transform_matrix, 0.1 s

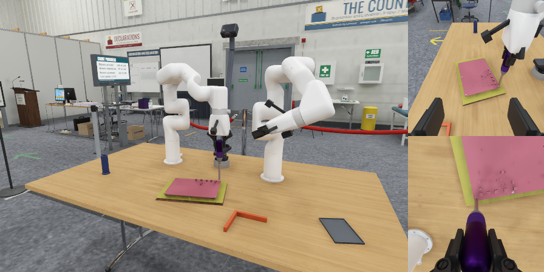R 278 104 227, 2 1 -100, 10 -100 0, 31. L 399 331 330, 0 -90 -43, -100 0 0, 80. Camera 1371 569 547, -87 -44 -23, -45 89 -1
right matrix: 0.995 0.099 0.017 0.278 0.098 -0.995 0.005 0.104 0.017 -0.004 -1.000 0.227; gripper: 0.031
left matrix: -0.002 -1.000 0.002 0.399 -0.431 -0.001 -0.902 0.331 0.902 -0.003 -0.431 0.330; gripper: 0.080

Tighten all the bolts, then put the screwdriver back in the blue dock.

right matrix: 0.995 0.099 0.016 0.278 0.099 -0.995 0.005 0.104 0.016 -0.003 -1.000 0.224; gripper: 0.000
left matrix: 0.003 -1.000 0.004 0.399 -0.433 -0.005 -0.901 0.331 0.901 0.001 -0.433 0.330
